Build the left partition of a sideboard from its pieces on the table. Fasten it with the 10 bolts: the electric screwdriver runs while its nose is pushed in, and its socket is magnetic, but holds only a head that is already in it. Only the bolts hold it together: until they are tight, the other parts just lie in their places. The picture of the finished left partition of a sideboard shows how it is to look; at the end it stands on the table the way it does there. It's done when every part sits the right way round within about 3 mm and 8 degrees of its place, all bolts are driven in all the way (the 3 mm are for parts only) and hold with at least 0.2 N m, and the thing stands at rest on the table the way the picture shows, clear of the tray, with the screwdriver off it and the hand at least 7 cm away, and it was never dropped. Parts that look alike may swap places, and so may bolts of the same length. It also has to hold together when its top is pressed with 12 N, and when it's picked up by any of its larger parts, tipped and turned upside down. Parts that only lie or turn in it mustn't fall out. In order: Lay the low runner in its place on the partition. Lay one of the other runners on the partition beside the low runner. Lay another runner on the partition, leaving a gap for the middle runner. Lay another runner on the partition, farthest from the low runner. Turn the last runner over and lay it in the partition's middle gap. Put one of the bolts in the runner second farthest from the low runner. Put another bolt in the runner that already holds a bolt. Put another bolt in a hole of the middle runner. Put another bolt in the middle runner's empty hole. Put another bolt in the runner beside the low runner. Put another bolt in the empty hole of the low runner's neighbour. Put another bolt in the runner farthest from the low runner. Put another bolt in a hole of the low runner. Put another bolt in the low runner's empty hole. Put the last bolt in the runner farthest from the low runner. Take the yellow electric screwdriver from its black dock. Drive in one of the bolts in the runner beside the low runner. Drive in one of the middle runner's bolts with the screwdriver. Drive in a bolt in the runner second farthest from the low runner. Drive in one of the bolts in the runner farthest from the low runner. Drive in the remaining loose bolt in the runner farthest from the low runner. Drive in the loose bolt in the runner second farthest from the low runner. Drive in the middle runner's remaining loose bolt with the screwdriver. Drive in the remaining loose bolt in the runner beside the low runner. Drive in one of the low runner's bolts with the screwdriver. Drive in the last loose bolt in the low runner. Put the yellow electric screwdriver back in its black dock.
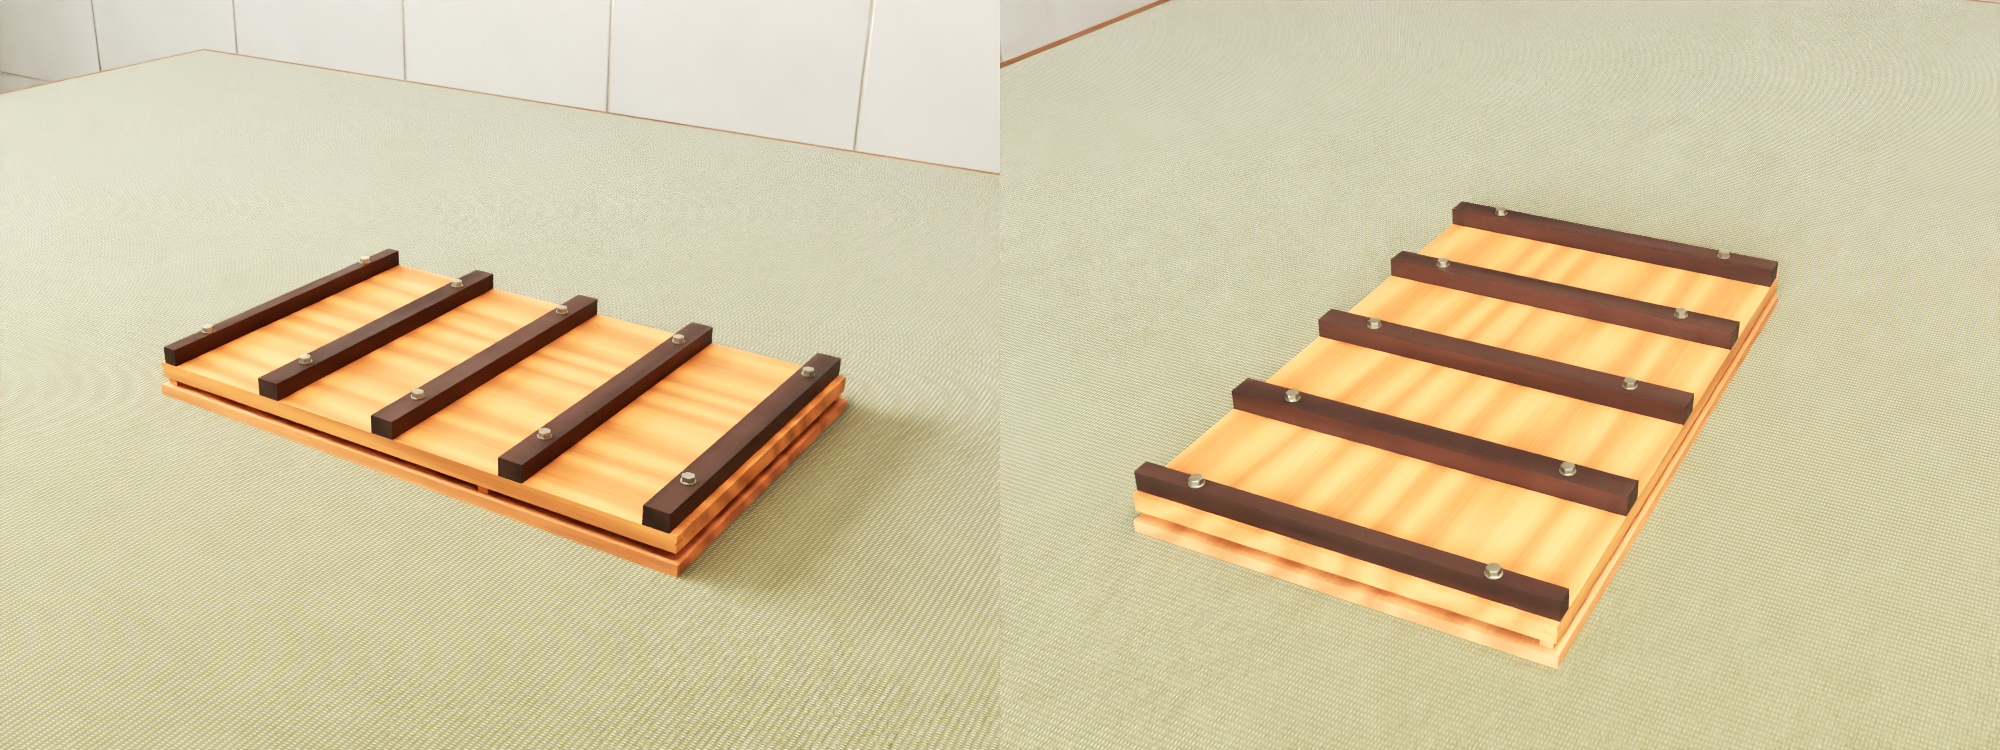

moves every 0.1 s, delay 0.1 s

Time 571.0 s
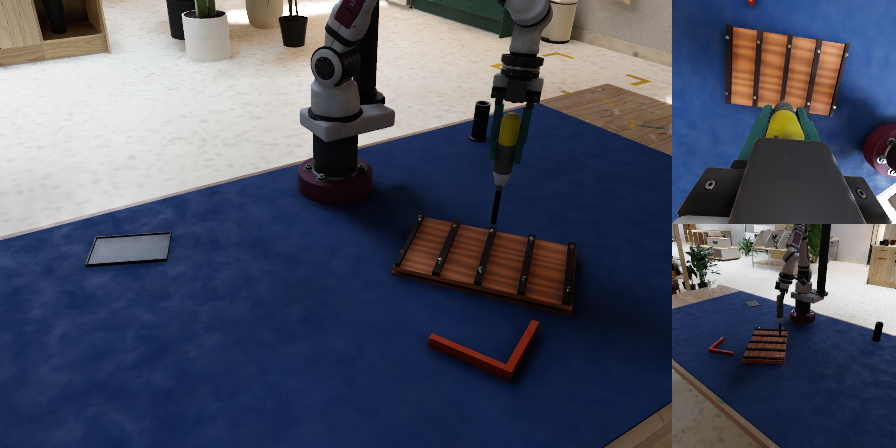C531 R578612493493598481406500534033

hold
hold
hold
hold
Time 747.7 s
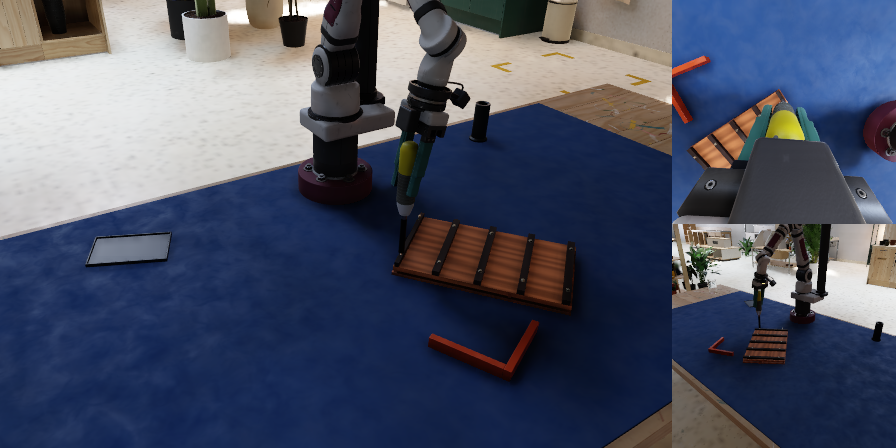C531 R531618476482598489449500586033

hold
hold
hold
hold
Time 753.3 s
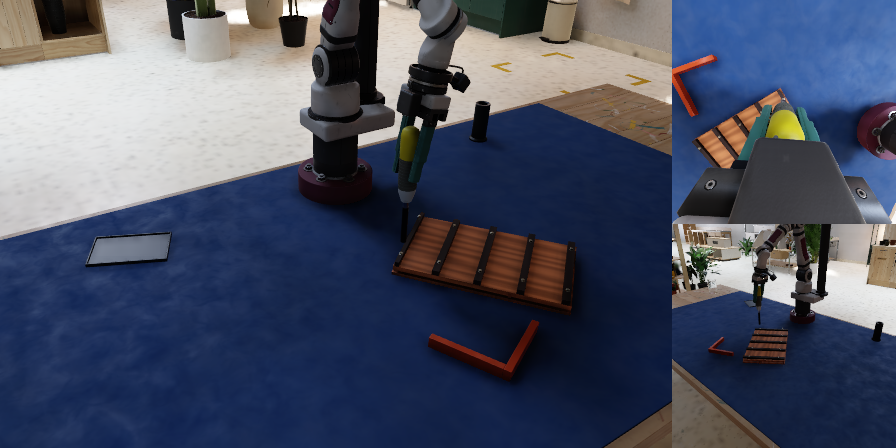C531 R531611476483598489446500584033

hold
hold
hold
hold
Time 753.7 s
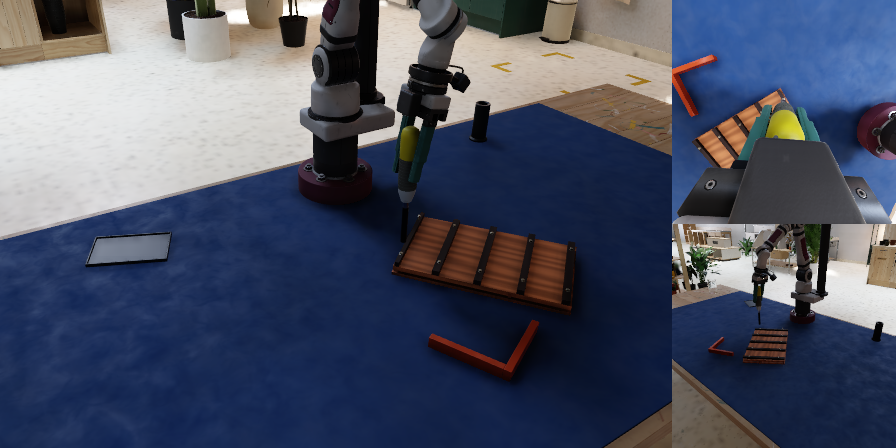C531 R531611476483598489446500584033

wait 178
R500499501
R502499505
R504499510
R507499520500501500500
R510499529
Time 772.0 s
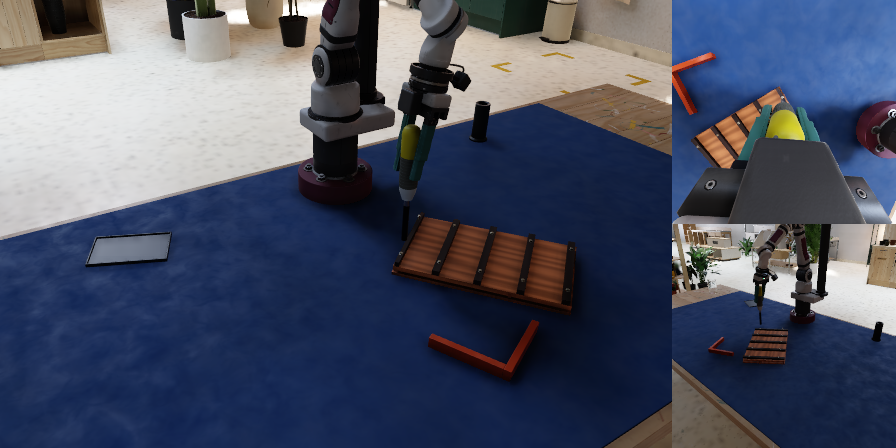C531 R532611478483598488446501584033

R512499534501501500500
R513499536501502499500
R513499537501502499500
R512500536502502500500
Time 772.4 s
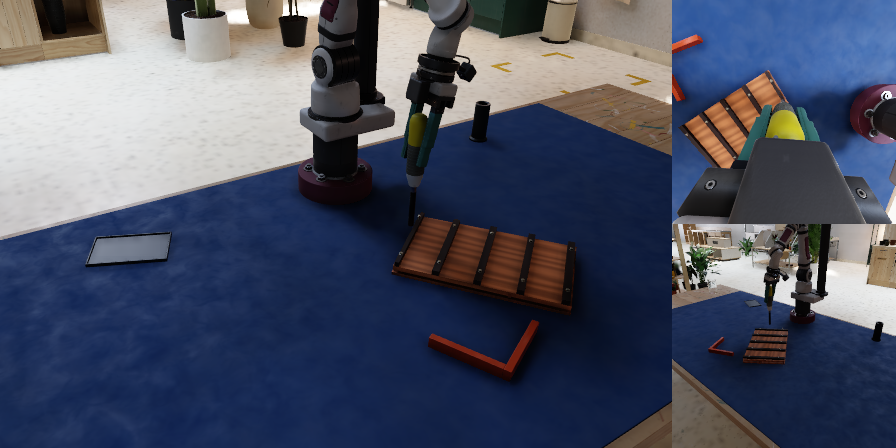C531 R537611492482598488448501585033

R510500530
R508500523501501499500
R505500514
R503500507
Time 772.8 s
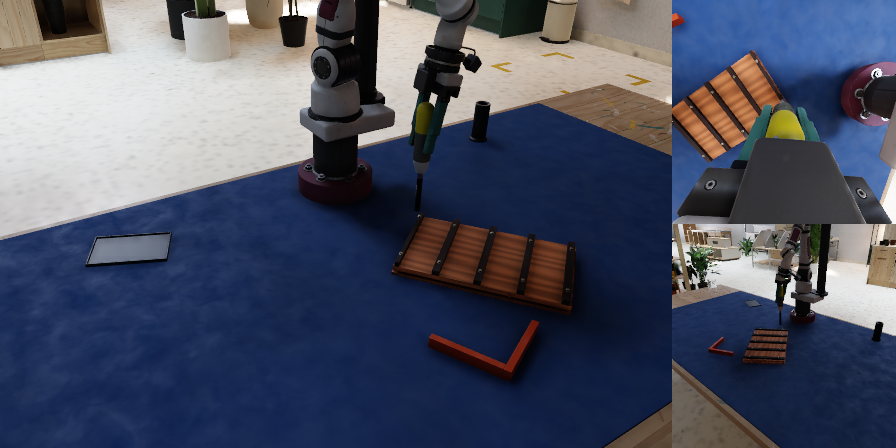C531 R541611505482598489449500586033

R502500503
hold
hold
hold
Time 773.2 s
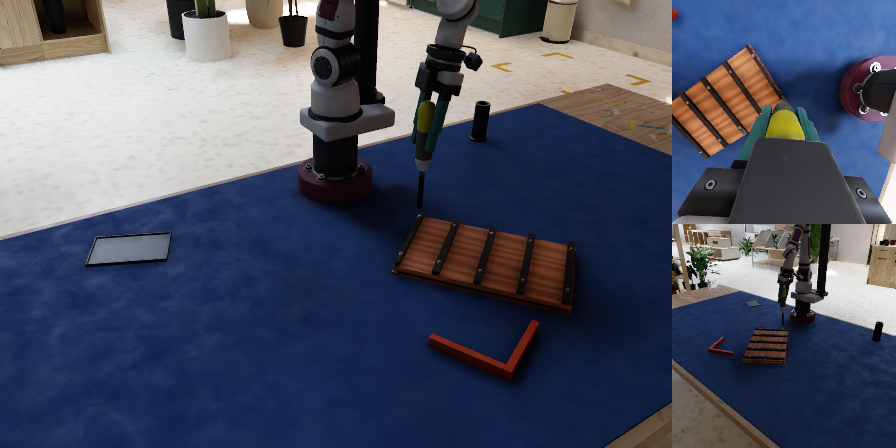C531 R542612507483598490450500586033

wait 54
R501500500
R502502500500500501500
R502503500500500502500
R502504500
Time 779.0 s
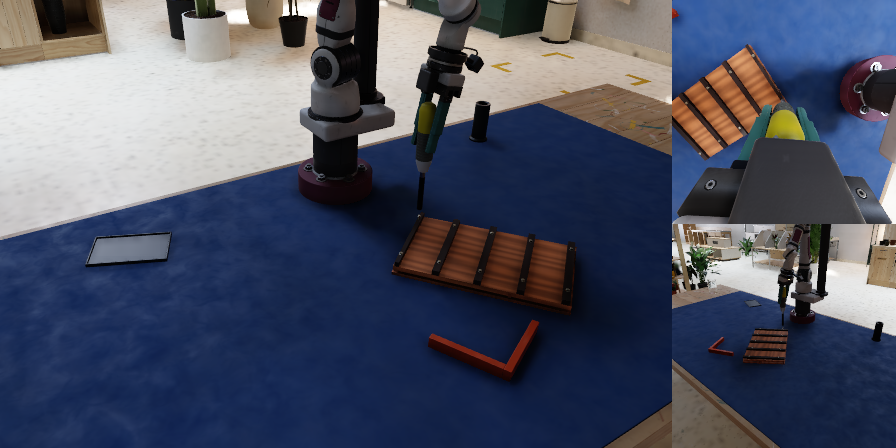C531 R543613507482598490450500586033

R501504501
R500503501
R500503500
R500503500
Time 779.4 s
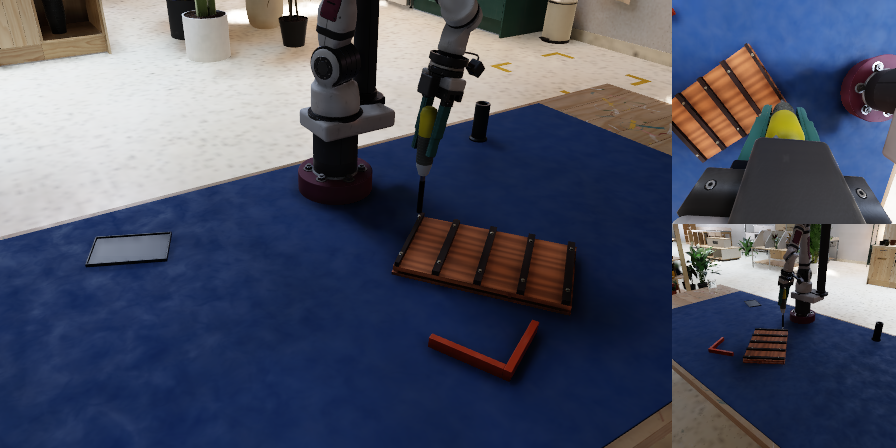C531 R543615507481598490450499586033

R500503500
R500504500
R500504500
R500504501
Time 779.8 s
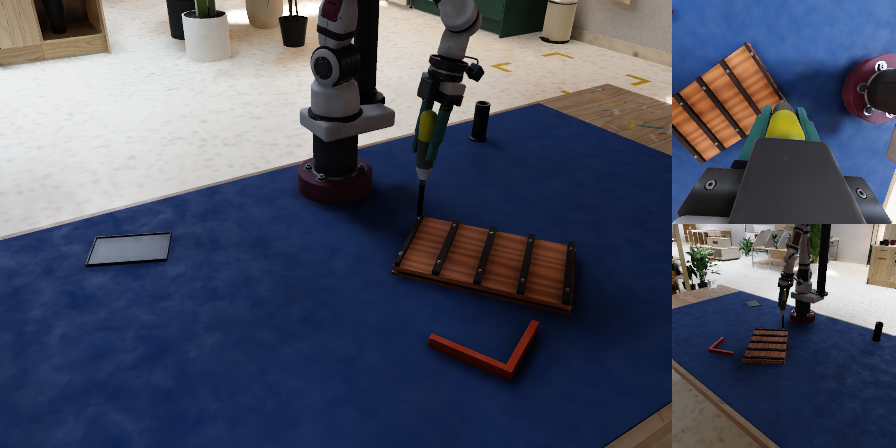C531 R543617507481598490450499587033

R500504501
hold
R499502500500500500500
R499502500
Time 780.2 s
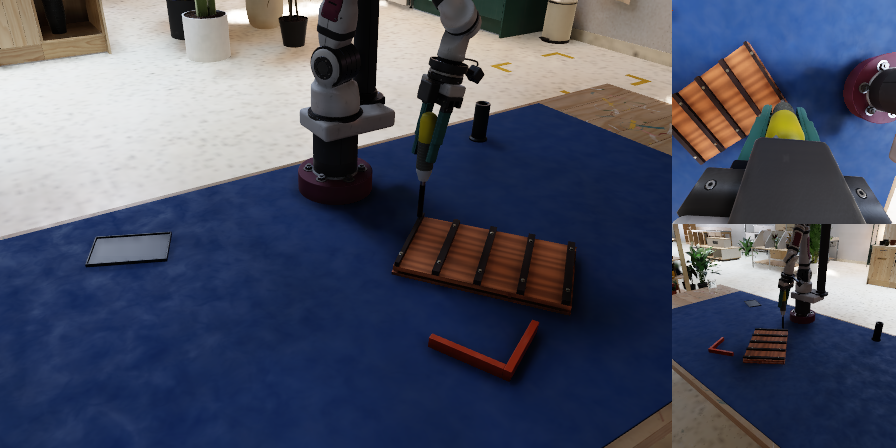C531 R543617508481598489450500586033

R499503500
hold
R500503500
hold
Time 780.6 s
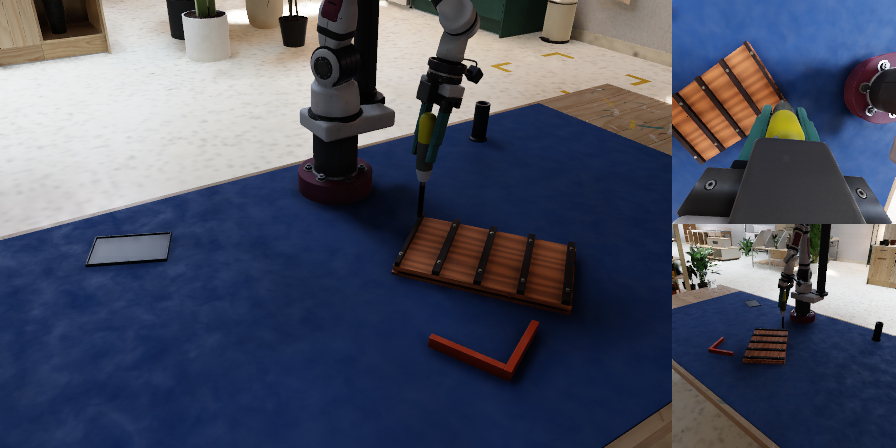C531 R543618508482598489450500586033

R500503500
hold
R499503500
hold
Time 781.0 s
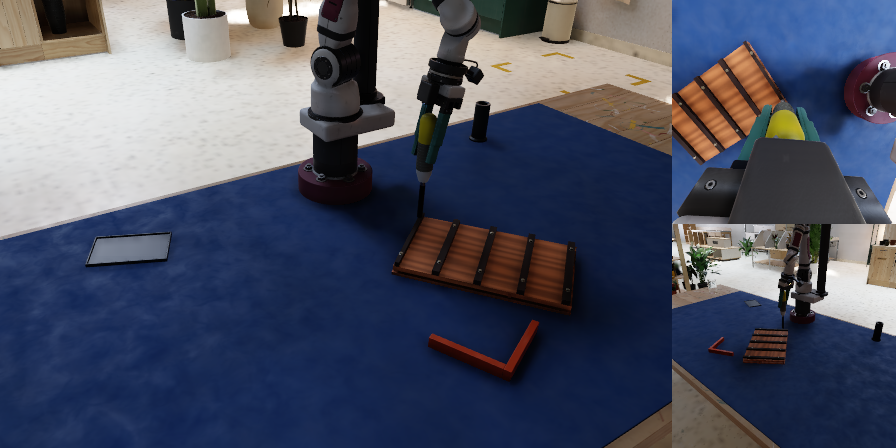C531 R543618508481598489450500586033

R500503500
R500504500
hold
R499503500
